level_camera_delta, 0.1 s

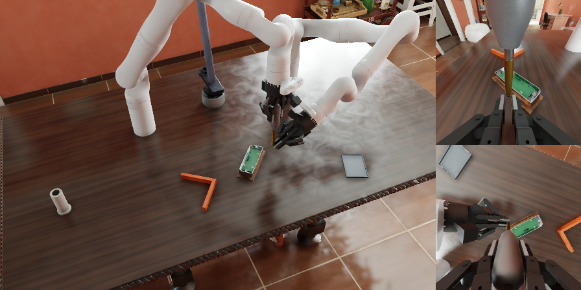R 156 899 1053, 1 100 0, -77 1 -64, 35. L 180 1049 1065, -80 47 -39, -44 0 90, 10. Camera 1132, -3 70 71, 100 4 0

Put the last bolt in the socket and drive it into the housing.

R500499500500500500490 L520495511500500500500
